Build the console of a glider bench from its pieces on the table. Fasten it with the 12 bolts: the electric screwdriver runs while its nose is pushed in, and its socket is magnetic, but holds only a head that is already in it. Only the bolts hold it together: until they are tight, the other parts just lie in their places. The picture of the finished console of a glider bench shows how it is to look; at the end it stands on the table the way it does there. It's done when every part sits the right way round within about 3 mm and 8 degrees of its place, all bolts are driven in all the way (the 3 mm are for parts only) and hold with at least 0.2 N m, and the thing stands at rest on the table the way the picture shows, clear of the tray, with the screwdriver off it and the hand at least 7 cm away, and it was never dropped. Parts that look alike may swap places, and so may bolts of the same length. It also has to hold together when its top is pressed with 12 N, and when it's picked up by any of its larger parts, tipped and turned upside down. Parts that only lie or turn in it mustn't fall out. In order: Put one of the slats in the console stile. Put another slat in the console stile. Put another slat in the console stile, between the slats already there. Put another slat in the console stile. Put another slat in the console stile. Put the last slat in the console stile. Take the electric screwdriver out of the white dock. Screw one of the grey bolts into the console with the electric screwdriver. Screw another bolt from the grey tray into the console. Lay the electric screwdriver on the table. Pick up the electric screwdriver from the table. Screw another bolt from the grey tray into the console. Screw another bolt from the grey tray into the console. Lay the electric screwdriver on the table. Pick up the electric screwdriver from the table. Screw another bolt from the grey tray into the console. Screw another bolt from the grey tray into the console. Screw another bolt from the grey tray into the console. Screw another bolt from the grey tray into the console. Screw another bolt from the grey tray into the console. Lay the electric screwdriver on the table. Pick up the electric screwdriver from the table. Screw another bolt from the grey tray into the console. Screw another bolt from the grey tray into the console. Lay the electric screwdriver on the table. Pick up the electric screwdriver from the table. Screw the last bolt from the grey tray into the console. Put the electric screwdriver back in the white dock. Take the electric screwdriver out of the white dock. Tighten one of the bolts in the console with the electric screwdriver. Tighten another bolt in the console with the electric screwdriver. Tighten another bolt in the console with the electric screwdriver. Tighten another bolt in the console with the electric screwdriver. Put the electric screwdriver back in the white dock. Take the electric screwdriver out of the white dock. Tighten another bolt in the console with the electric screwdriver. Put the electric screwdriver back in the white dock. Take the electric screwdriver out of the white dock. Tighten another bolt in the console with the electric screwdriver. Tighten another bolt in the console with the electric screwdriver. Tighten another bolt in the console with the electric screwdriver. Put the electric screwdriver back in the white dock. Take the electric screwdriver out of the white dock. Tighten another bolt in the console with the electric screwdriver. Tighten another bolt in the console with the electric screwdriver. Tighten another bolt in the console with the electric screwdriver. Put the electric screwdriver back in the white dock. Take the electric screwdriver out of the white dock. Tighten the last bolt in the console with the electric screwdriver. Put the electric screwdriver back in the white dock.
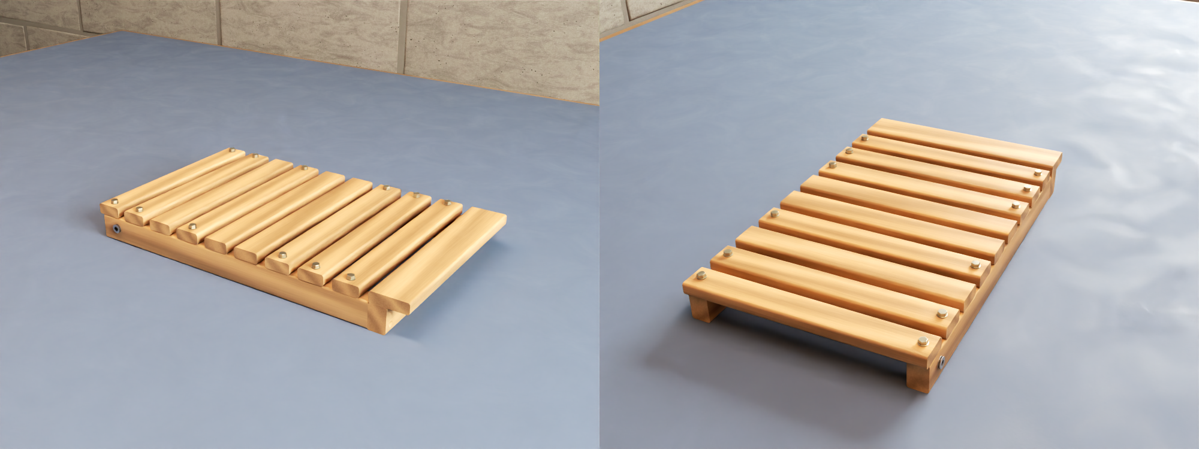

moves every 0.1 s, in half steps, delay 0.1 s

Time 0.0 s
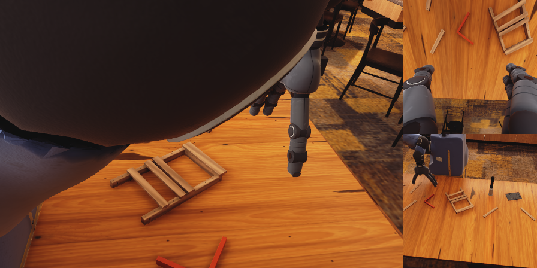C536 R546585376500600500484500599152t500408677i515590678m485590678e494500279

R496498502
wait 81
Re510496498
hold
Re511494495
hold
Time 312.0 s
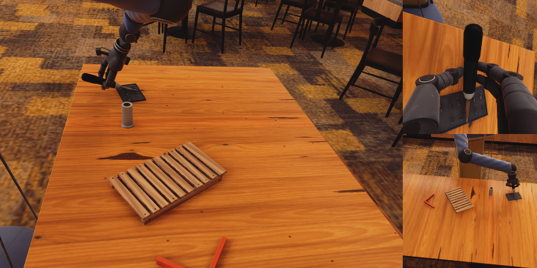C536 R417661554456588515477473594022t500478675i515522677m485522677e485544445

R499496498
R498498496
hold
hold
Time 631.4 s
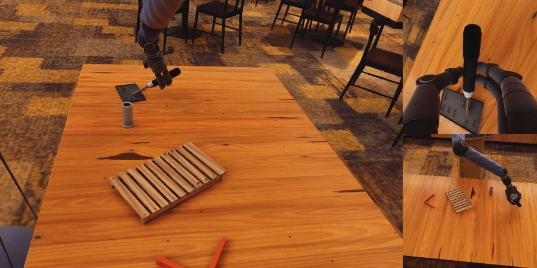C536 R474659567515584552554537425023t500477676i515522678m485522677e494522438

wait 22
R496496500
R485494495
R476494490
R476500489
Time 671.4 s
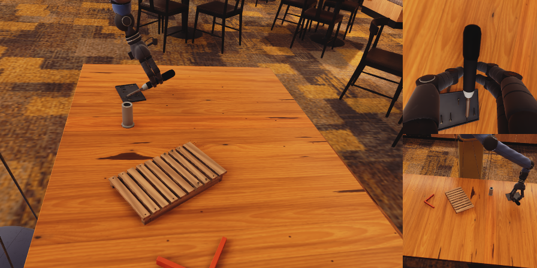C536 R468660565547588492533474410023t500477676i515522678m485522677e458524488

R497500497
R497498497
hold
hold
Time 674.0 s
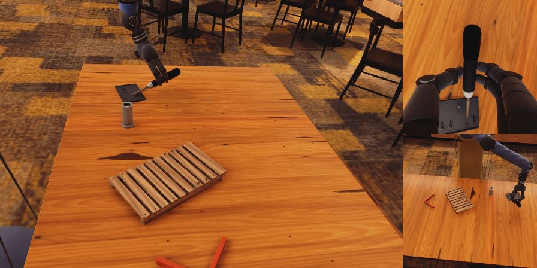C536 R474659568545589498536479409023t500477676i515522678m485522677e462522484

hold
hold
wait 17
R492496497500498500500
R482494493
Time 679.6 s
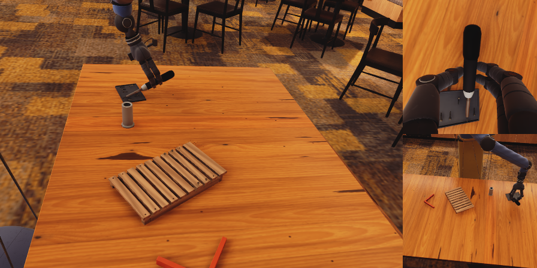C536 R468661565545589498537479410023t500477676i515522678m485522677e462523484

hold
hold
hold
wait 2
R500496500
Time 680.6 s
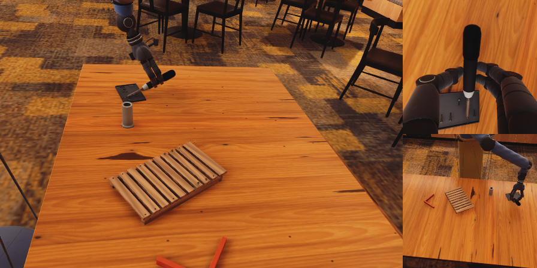C536 R469660566545589499538480410023t500477676i515522678m485522677e463523484

R519488505513494505500
R507492501509496505500
hold
hold
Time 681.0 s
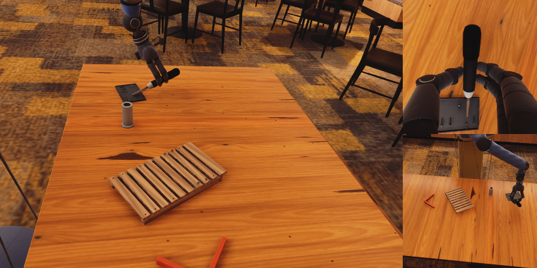C536 R474659568541591508542489410023t500477676i515522678m485522677e470519477

hold
hold
hold
hold
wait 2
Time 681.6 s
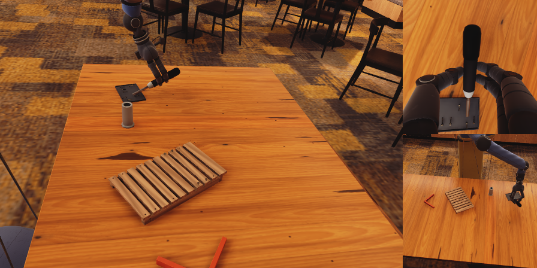C536 R474659568541591508542489410023t500477676i515522678m485522677e470519477

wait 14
R494494496
R486492487502504499500
R480496483
R477504488500502500500
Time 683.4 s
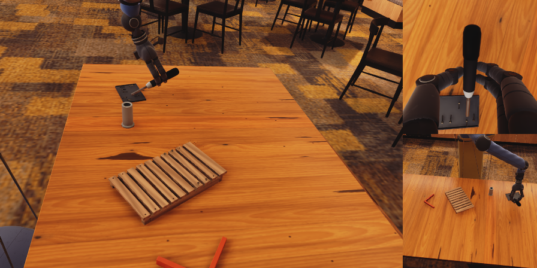C536 R471658566541591508540490409023t500477676i515522678m485522677e471519476

R482506493
hold
hold
hold
hold
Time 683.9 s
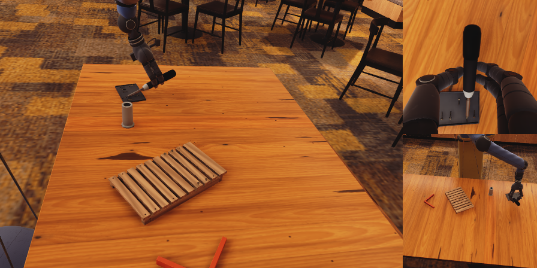C536 R469660565541591508540490409023t500477676i515522678m485522677e470520476

R497496499
hold
R495496498
R492496497
R492500497
R493502499
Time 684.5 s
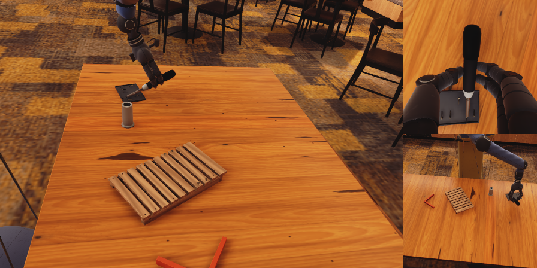C536 R468660564541591508540490409023t500477676i515522678m485522677e470521476

hold
R494496501
hold
R495496498
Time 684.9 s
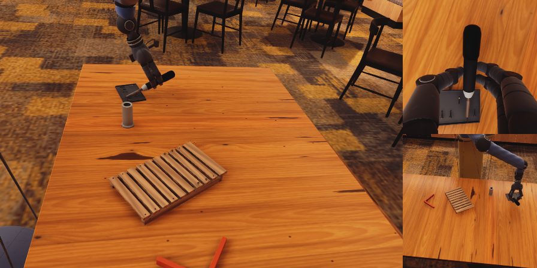C536 R468661565541591508540490409023t500477676i515522678m485522677e470521476

R498496496
R500496496
hold
R497496499
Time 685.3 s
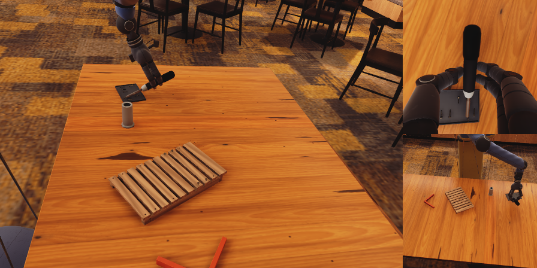C536 R468661564541591508540490409023t500477676i515522678m485522677e470521476

R496496502
hold
R496496502
hold
hold
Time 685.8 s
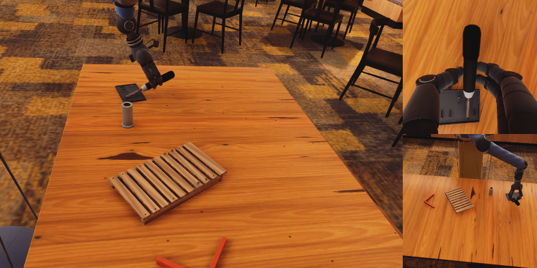C536 R468661564541591508540490409023t500477676i515522678m485522677e470521476

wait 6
R495496498
hold
hold
R496496500
hold
hold
hold
R497496499
R501494502
R509492505
R519490509505498502500
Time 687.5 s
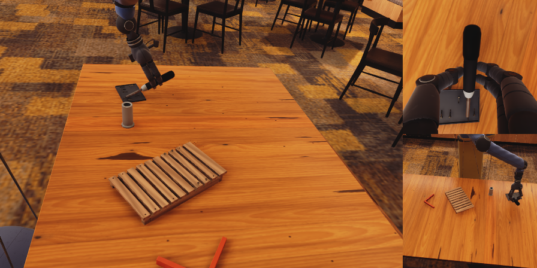C536 R468660565541591508540490409023t500477676i515522678m485522677e470521476

R526488511510496504500
R524488510513494505500
R515488505513494505500
hold
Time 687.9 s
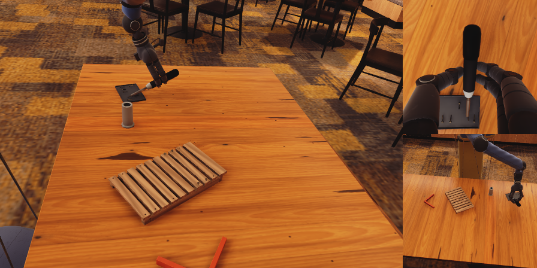C536 R473659567537591515543497410023t500477676i515522678m485522677e476519469

R500494500503498501500
hold
hold
hold
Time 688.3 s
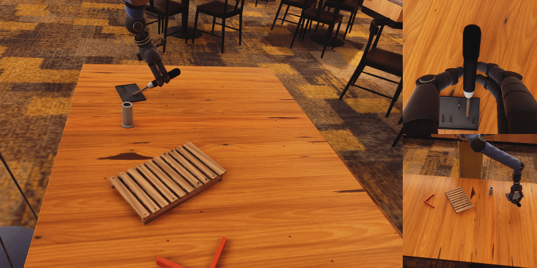C536 R474658567536591518544500410023t500477676i515522678m485522677e477519468

hold
hold
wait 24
R501494502
R511490506
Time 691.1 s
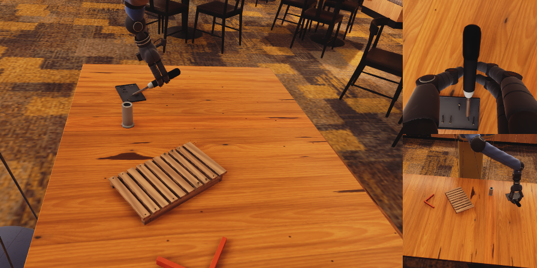C536 R474658567536591518544500410023t500477676i515522678m485522677e477518468

R517486508501500502500
R515486509
R511488506
R503492503
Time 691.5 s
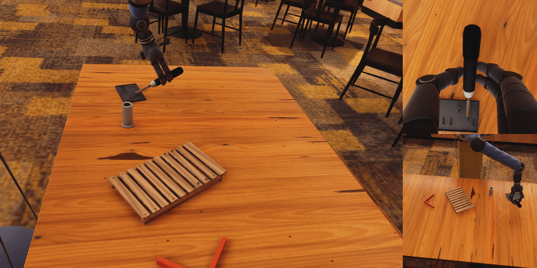C536 R477657569535592518544501410023t500477676i515522678m485522677e478517467

hold
hold
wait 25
R496498500
R495502498
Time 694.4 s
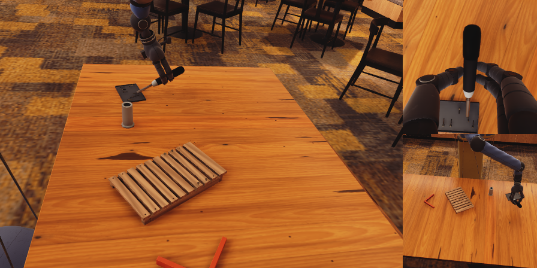C536 R478656569535592518544501410023t500477676i515522678m485522677e478517467

R492508497499502498500
R492508497
R493506499
hold
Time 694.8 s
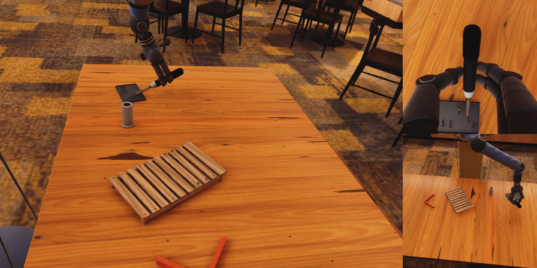C536 R477659568536592518544500410023t500477676i515522678m485522677e477519468

R496498500
hold
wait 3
R495496498
R489496494
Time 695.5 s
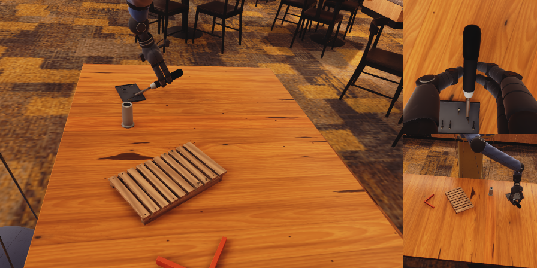C536 R477659568536592518544500410023t500477676i515522678m485522677e477519468

R483496490
R479496492
R479496492
R476496490
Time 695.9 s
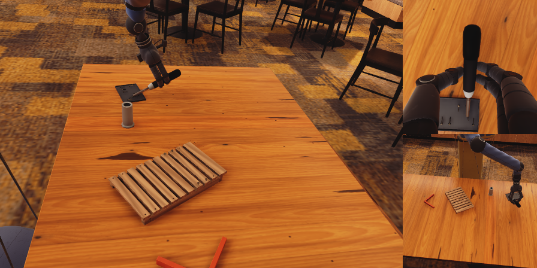C536 R474659567536592518544500410023t500477676i515522678m485522677e477519468

R478496490
R481496491
R490494496
R506490504
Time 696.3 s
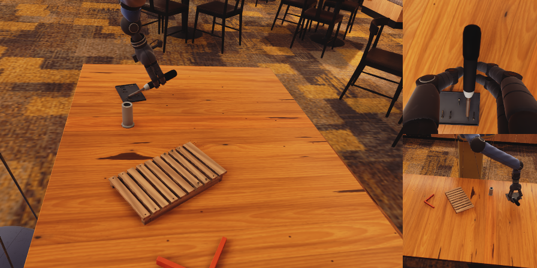C536 R470659564536592518544500410023t500477676i515522678m485522677e477520467

R520486511
R523486514
R518486512
R509490505
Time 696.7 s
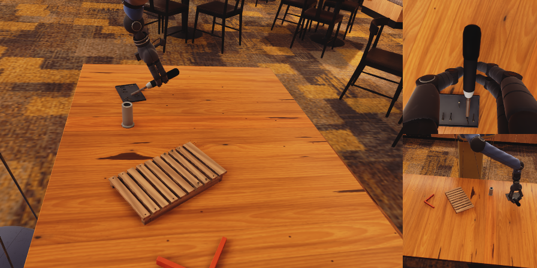C536 R473658566536592518544500410023t500477676i515522678m485522677e478518467

hold
hold
hold
hold
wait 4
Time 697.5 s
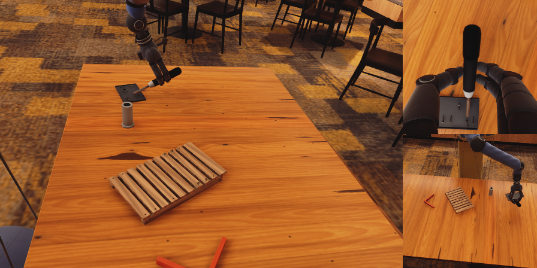C536 R475657567536592518544500410023t500477676i515522678m485522677e478518467

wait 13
R490500498
R481504495
R478506494500498500500
R480506493
hold
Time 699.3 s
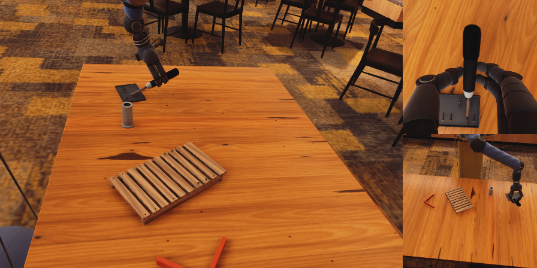C536 R472659566536592518544500410023t500477676i515522678m485522677e477519467

R495498498
hold
hold
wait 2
R494494501
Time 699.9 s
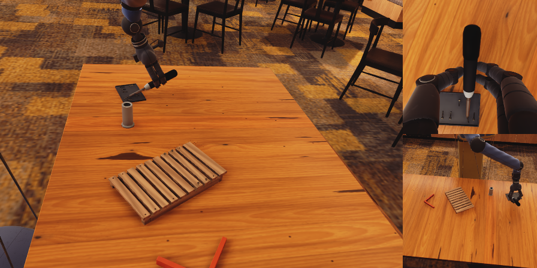C536 R471660565536592518544500410023t500477676i515522678m485522677e477520467

R487496499
R483496501500496500500
R484496504500492500500
R488496507500490500500
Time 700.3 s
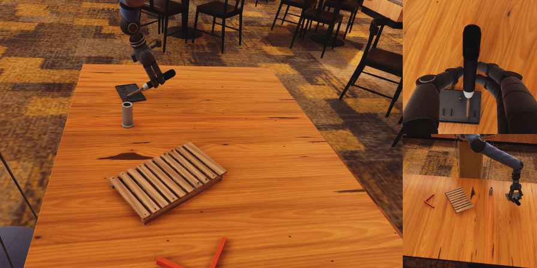C536 R468659566535592519547500412023t500477676i515522678m485522677e477519468

R491496508500488500500
R491496510500488500500
R491496510500490500500
R489496509502490499500
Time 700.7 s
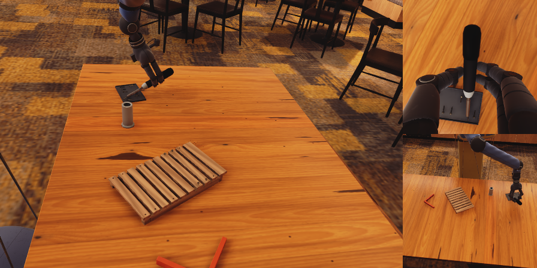C536 R467660568533592522554500416023t500477676i515522678m485522677e477518468

R489496509502490499500
R491496508500490500500
R490496507500490500500
R491498504500492500500
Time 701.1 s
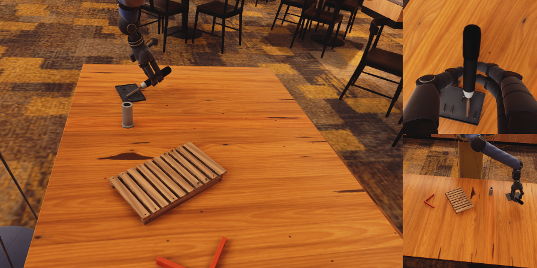C536 R465660570532592524560500420023t500477676i515522678m485522677e477518468

R494500501
R497500497
R500498496
R501496493
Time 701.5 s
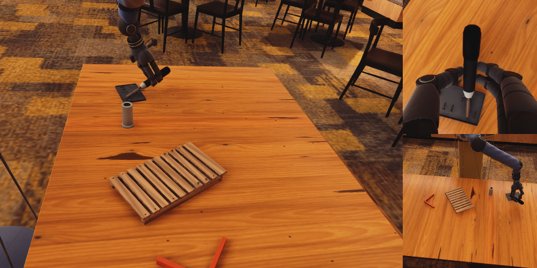C536 R465660569531592525562500421023t500477676i515522678m485522677e477518468

R499496494
R498496496
hold
R497496499
hold
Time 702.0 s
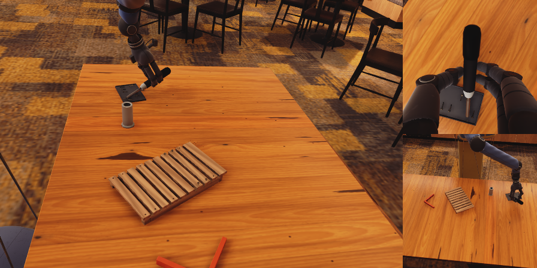C536 R465660569531592525562500421023t500477676i515522678m485522677e478518467

hold
hold
hold
hold
hold
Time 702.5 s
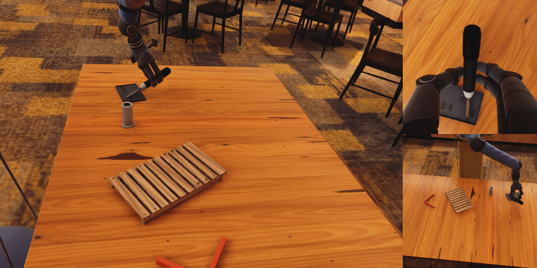C536 R465660568531592525562500421023t500477676i515522678m485522677e478518467

hold
R496496500
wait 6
R497496497
hold
hold
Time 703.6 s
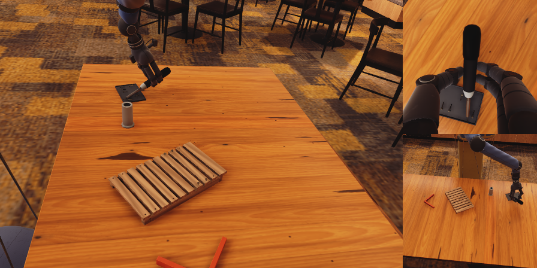C536 R465660568531592525562500421023t500477676i515522678m485522677e478518467

R496496500
hold
hold
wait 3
R501496502
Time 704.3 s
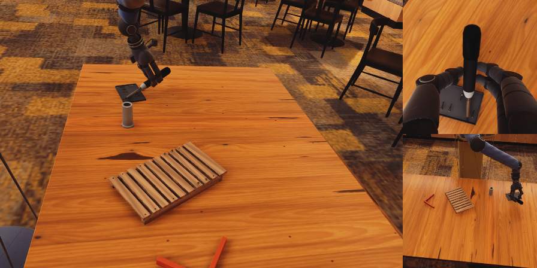C536 R465660568531592525562500421023t500477676i515522678m485522677e478518467

R505494507
R514490513505498502500e506496493
R523488518509496505500
R523488514510494509500
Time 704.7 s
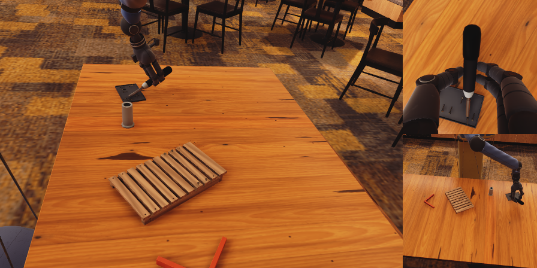C536 R467660570530591527563503422023t500477676i515522678m485522677e479517467

R515488509512494508500
R506490504509496505500
R500492500t500521491
hold
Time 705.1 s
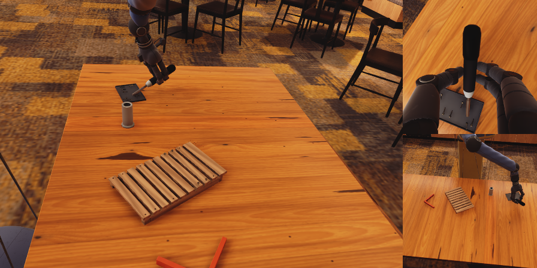C536 R470658572524591534565511425023t500477676i515522678m485522677e483516460

hold
hold
hold
hold
hold
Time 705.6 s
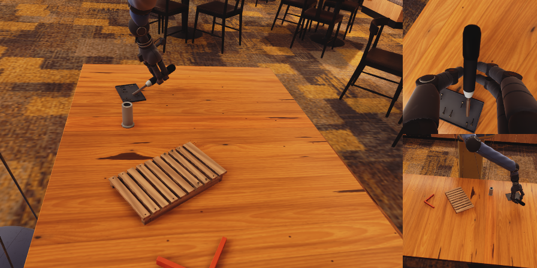C536 R470658572524591534565511425023t500477676i515522678m485522677e483516460

hold
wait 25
R490494496
R481494491
R477498488
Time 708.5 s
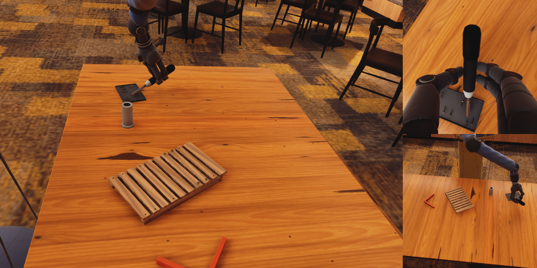C536 R469658572524591534565511425023t500477676i515522678m485522677e483516460

R479504487
R485506491498500501500
hold
hold
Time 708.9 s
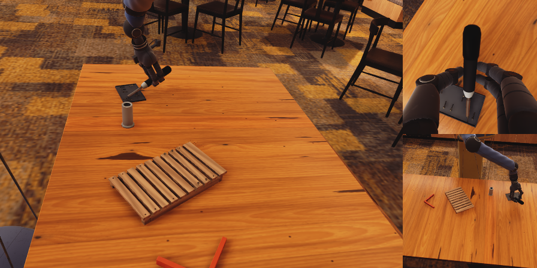C536 R466660569524591534565511425023t500477676i515522678m485522677e483517460

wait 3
R497496499
R494496496
R492496492
R493500494
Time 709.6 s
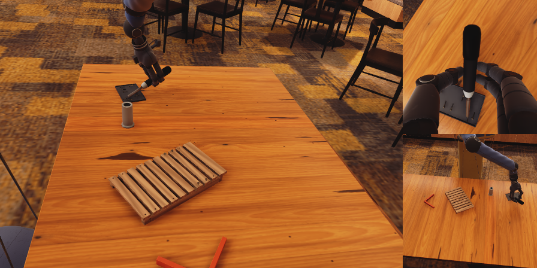C536 R465660569524591534565511425023t500477676i515522678m485522677e484517459

R495502498
R497500497
R499496494
R501496493
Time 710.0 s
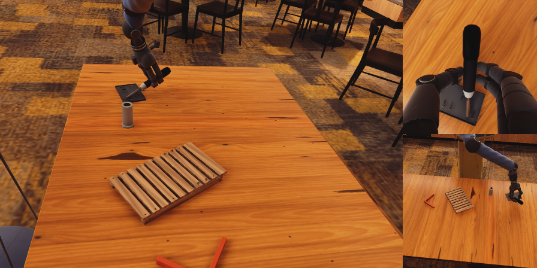C536 R465660568524591534565511425023t500477676i515522678m485522677e484517459

R499496494
hold
hold
hold
